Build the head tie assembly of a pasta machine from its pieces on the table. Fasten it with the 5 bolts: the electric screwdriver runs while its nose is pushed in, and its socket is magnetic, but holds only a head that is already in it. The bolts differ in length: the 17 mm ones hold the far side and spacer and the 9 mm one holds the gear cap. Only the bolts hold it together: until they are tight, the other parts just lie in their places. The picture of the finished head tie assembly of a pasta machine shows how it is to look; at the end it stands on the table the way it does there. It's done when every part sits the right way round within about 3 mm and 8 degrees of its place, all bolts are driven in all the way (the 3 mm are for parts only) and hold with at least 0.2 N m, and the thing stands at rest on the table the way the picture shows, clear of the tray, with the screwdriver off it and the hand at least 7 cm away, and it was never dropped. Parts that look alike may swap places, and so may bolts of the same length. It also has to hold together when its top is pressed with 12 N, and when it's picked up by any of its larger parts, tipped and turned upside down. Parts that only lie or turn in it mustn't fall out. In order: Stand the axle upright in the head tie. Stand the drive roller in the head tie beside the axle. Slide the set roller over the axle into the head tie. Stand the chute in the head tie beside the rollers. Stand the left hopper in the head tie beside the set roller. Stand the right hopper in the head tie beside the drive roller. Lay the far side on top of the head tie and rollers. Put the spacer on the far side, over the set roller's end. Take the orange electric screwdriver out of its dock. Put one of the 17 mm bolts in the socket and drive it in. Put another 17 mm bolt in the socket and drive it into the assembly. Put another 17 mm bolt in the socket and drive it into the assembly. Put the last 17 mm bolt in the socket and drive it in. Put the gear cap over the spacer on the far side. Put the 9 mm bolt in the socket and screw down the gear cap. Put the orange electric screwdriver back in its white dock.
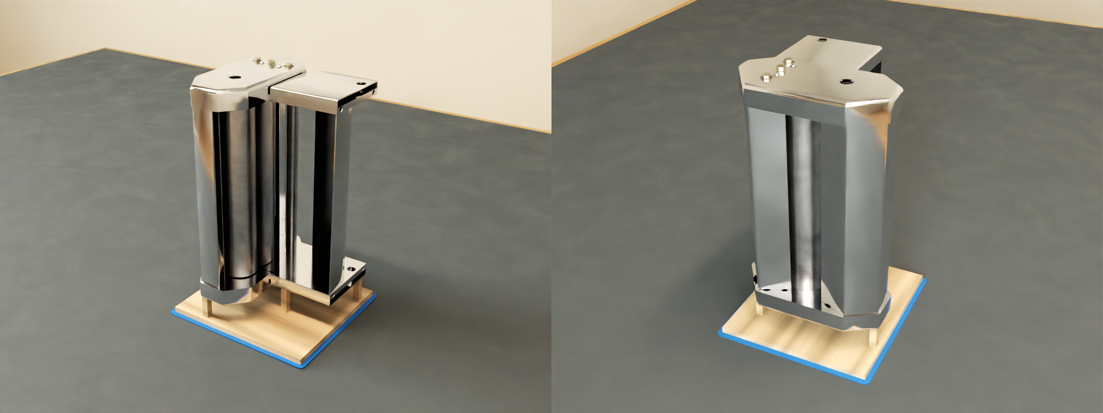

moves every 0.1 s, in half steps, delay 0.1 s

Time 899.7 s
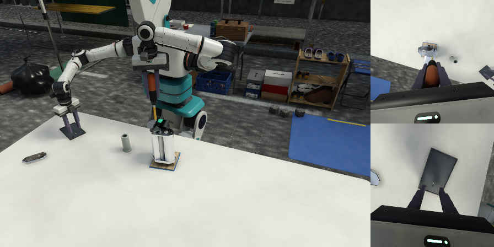C535 R336711548499600500556501583046e340632621 L462628491499600500400499491029e534583495

hold
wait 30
R500502500500500500463
R500508500499502498500
R501514502499504498500
R500516503500506500500
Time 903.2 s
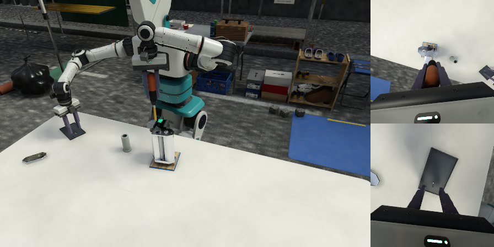C535 R336712548499600499556501583038e340633622 L462628491499600500400499491029e534583495

R500518503500506500500
R500516503500504500500
R498514501500504500500
R500512500
R500512500
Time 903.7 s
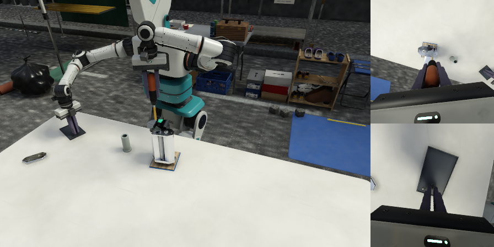C535 R336716549500600499560501580008e340634622 L462628491499600500400499491029e534583495

R498512501
R500510500
R501506502
R501504502
hold
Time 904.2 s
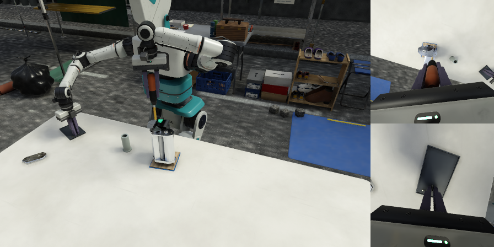C535 R336719549499600499560501580008e341635621 L462628491499600500400499491029e534583495

R501504502500500500492
hold
hold
hold
hold
hold
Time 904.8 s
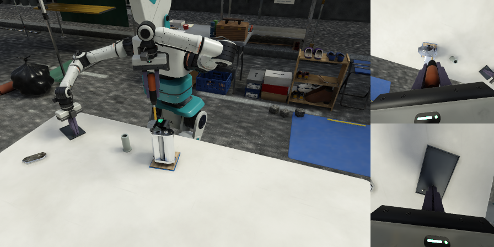C535 R336719549499600499560501580002e341635622 L462628491499600500400499491029e534583495

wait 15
R500500500 L496500498500498500500
R500480500498498501500 L485506492506492500500
R500458497497494503500 L473510487511486501500
R502454493495484507500 L469512482514480501500
R506464492492474509500 L468510478515478503500
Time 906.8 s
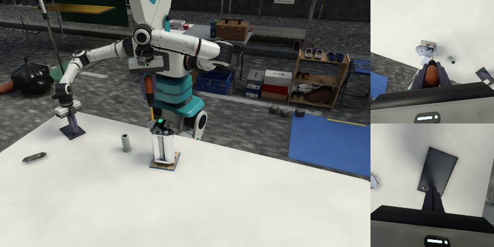C535 R336713548498600497557504582002e340634623 L458630489499600506401500483029e531584494

R509472489491468511500 L469510477515478503500
R512476487489468512500 L471510475513478502500
R515480484489468512500 L469508477511478501500e472504498
R520482483489468512500 L469508477513478500500
R522484483489470512500 L470506478514476501500
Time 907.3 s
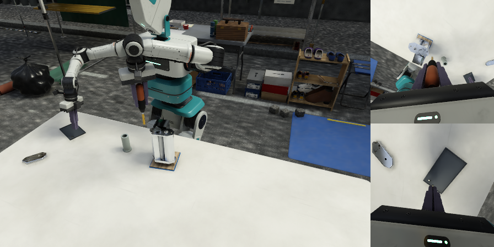C535 R339706545489598486529517594002e340631627 L450633483495598520407503462029e523587492

R524484482489470512500e499488508 L473508475514476501500
R527486479489468512500 L475510477513478500500
R530486477489468512500 L473510478511478498500
R533488477489468512500 L473512478511476498500
R532488475489468512500 L477514480513476500500
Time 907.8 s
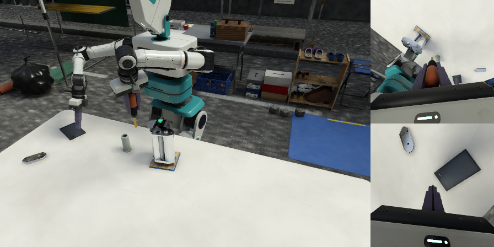C535 R347702539483594471497529596002e339630629 L442636476490594531418510444029e513589490

R533490474489468512500 L481518482513476500500
R536490474489468512500 L480520483511476498500
R536490474489470512500 L477524486510476496500
R537490473489470512500 L477526488510476496500
R536490471489468512500 L482530492511476498500
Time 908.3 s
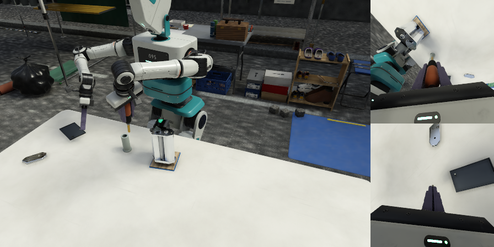C535 R356699531483589457465536587002e339631629 L436643472484591539434519428029e507595489

R535490473489468512500 L486534496511476498500
R537490473489468512500 L486536502509478498500
R542490472489468512500e500500487 L487536506507482496500
R543492473489468512500 L491530511504488499500e510510496
R543490470489468512500 L494522511
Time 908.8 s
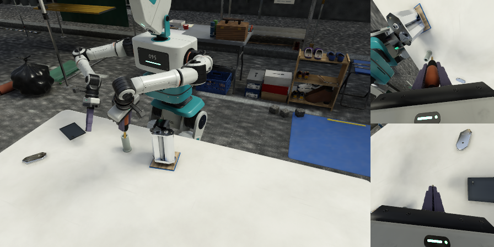C535 R367696523489582444436537567002e340632626 L432653472478587544450528418029e506601487

R545490472489470512500 L498508507
R546492474489470512500 L500502503502500499500
R546492474489468512500
R545490472489468512500
R546488474489468512500e501498480 L501498502
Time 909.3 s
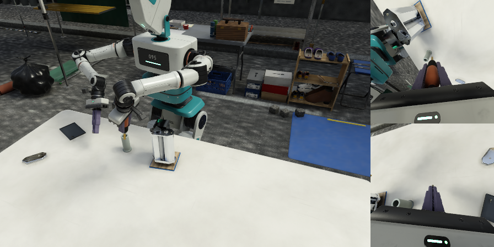C535 R379694515498575434415534541002e340633622 L432655473477587544451529418029e507601487

R547488472489468512500
R549490471488468510500
R549492471489468512500
R548494469489468512500
R546492468489470512500e507494468
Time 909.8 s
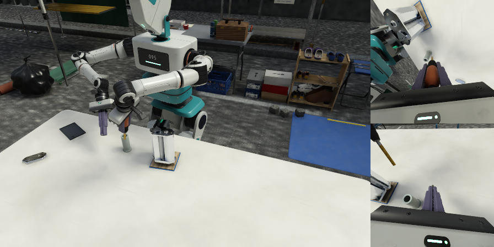C535 R393691507511568428404525509002e341634616 L432655474477587544451529418029e507601487

R550490470489468512500
R555488471489468512500
R556488470489468512500
R555486468489468512500e509484455
R556486467489470512500
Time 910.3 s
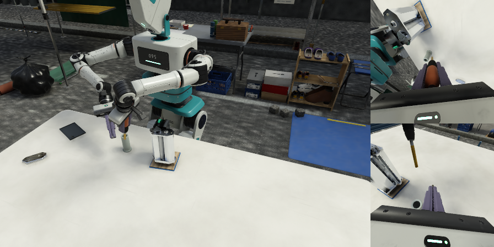C535 R407688498526563427404513477002e343633606 L432655473477587544451529418029e507601487

R556488467489470512500
R550488472491474511500e516478457
R540490482492482507500
R522492492497490503500
hold
